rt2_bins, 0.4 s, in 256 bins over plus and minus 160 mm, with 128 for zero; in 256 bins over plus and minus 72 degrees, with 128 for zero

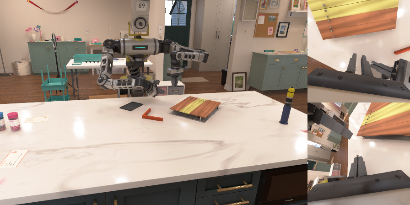R 358 116 100, -34 84 -43, 80 2 -60, 2. L 368 196 145, 0 0 -100, 38 -93 0, 15. Base. Camera 1789 -300 559, -91 22 -34, 23 97 2

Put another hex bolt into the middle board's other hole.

0 131 156 129 166 86 137 255 128 127 128 128 128 128 220 128 128 128
